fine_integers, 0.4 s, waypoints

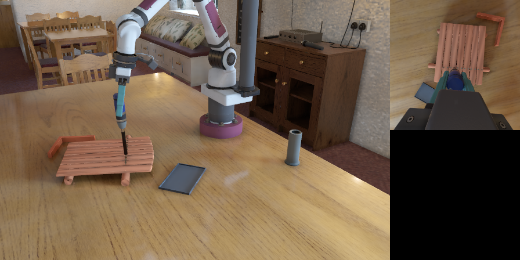R 419 84 192, 18 -8 -98, -35 -94 1, 30. Camera 664 1038 550, -43 -81 -41, -88 47 -1
41865,8404,19206,30367,-5395,2991,3039

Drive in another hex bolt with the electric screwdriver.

41895,8292,18704,30366,-5402,3009,2039
